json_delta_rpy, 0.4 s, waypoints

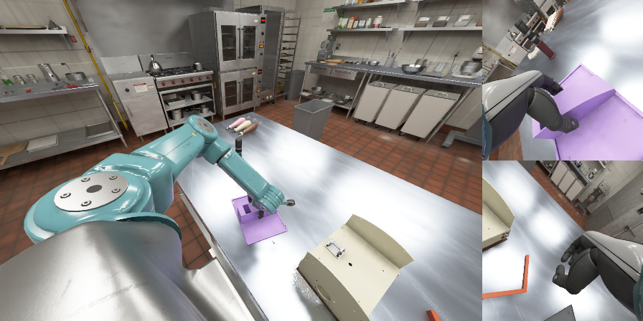R 518 -260 207, 0 0 -100, 100 0 0, 2, tips 18 34 106, 18 60 108, 6 44 74. L 424 345 42, 0 0 -100, -34 -94 0, 58, tips 15 -10 124, 21 -83 125, 5 -84 125. Base. Head 51 38. Camera 118 67 626, 49 61 -62, 78 -63 0

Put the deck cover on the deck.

{"right": {"position": {"x": 0.0, "y": 0.0, "z": 0.3}, "grip": 0.02, "thumb": {"thumb_x": 0.0, "thumb_y": 0.7, "thumb_z": 0.5}, "index": {"index_x": 0.0, "index_y": -0.4, "index_z": 0.1}, "middle": {"middle_x": -0.1, "middle_y": 0.3, "middle_z": -0.5}}, "left": {"grip": 0.47, "thumb": {"thumb_x": 0.0, "thumb_y": -6.7, "thumb_z": 0.0}, "index": {"index_x": 0.0, "index_y": 8.0, "index_z": 0.0}, "middle": {"middle_x": 0.0, "middle_y": 8.0, "middle_z": 0.0}}, "base": {"forward": 0.0, "left": 0.2, "turn_left": 0.0}}
